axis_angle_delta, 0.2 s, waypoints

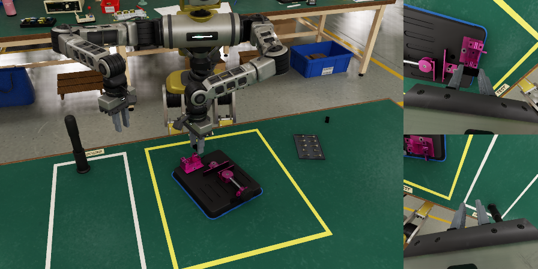R 440 -290 203, 0 0 -100, 74 -67 0, 23. L 440 -52 97, 0 0 -100, -88 -48 0, 33. Base. Camera 1365 -127 841, -80 8 -60, 10 99 0

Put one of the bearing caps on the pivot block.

right position: 0.0 0.0 0.0; rotation: 0.95 -0.28 -0.11 0.1
left position: 0.1 -0.2 0.0; rotation: 0.32 -0.35 -0.88 0.4; gripper: 2.3
base: 0.0 0.0 0.0
